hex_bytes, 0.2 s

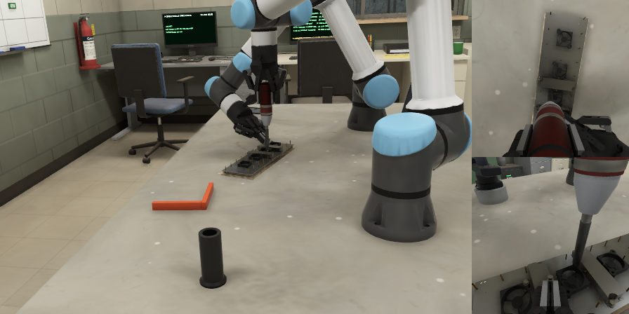R 65 411 1461, 55 50 -67, -77 0 -63, 2. L 77 261 1389, 0 100 1, -93 0 35, 36. Camera 463, -2 31 95, 100 5 0

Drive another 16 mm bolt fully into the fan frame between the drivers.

7EE80280A800800800FC7800800800800800800B00
